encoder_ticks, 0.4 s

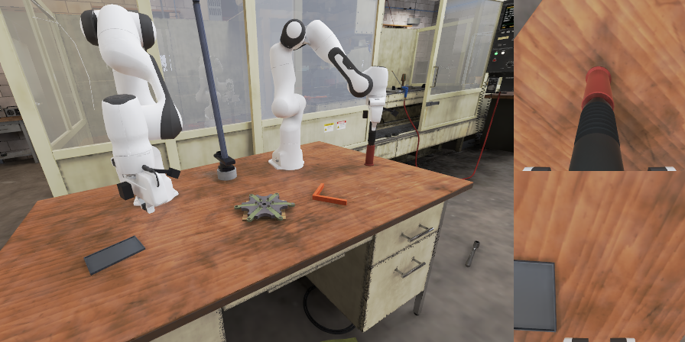R joints -30 -5 25 152 4 33 -119, 482 -400 171, 0 0 -100, 94 34 0, 13. L joints -29 -11 -26 151 -8 40 -185, 305 703 209, 0 0 -100, 69 -72 0, 60. Camera 1143 -393 473, -84 42 -35, 47 88 -6
1706,1990,2335,3774,2096,2423,697,13,1718,1919,1750,3762,1959,2501,-55,60

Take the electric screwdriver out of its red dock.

1706,1990,2335,3774,2097,2423,697,13,1718,1919,1750,3762,1959,2501,-55,17
